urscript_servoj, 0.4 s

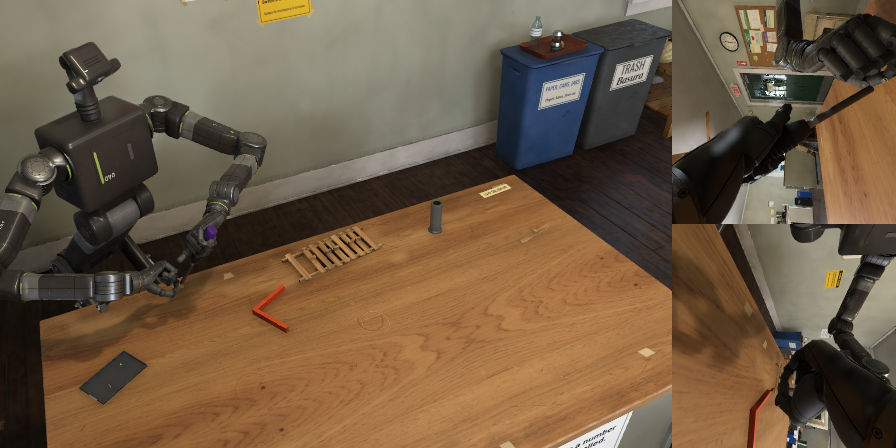R joints 52 59 -63 102 125 -51 -130, 449 -146 877, 55 52 -66, -63 77 8, 0, tips 18 40 107, 19 52 108, 6 45 63, -10 43 56, -22 41 51. L joints 74 21 -75 89 -105 21 125, 571 -122 1010, 71 -44 -55, 28 90 -35, 0, tips 64 -96 79, 21 -29 72, 5 -27 62, -11 -25 57, -29 -45 74. Torso joints 279. Base. Camera 1569 -866 2001, -49 64 -59, 81 58 -5
servoj([0.9072, 1.0299, -1.1044, 1.7768, 2.1848, -0.8822, -2.2738]) # right
rq_move(255) # right
set_thumb([0.018, 0.040, 0.107]) # right
set_index([0.019, 0.052, 0.108]) # right
set_middle([0.006, 0.045, 0.063]) # right
set_ring([-0.010, 0.043, 0.056]) # right
set_little([-0.022, 0.041, 0.051]) # right
servoj([1.2924, 0.3646, -1.3078, 1.5503, -1.8256, 0.3625, 2.1899]) # left
rq_move(255) # left
set_thumb([0.064, -0.096, 0.079]) # left
set_index([0.021, -0.029, 0.072]) # left
set_middle([0.005, -0.027, 0.062]) # left
set_ring([-0.011, -0.025, 0.057]) # left
set_little([-0.029, -0.045, 0.074]) # left
set_torso([0.279])
set_base([0.000, 0.000, 0.0000])

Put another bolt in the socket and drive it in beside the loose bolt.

servoj([0.9054, 1.0290, -1.1036, 1.7740, 2.1864, -0.8827, -2.2783]) # right
set_thumb([0.020, 0.057, 0.095]) # right
set_index([0.023, 0.035, 0.095]) # right
set_middle([0.006, 0.046, 0.063]) # right
set_little([-0.021, 0.041, 0.051]) # right
servoj([1.2855, 0.3630, -1.3077, 1.5546, -1.8410, 0.3633, 2.2034]) # left
set_thumb([0.064, -0.096, 0.080]) # left
set_index([0.022, -0.029, 0.069]) # left
set_middle([0.005, -0.028, 0.061]) # left
set_ring([-0.011, -0.026, 0.054]) # left
set_base([0.000, 0.000, -0.0001])
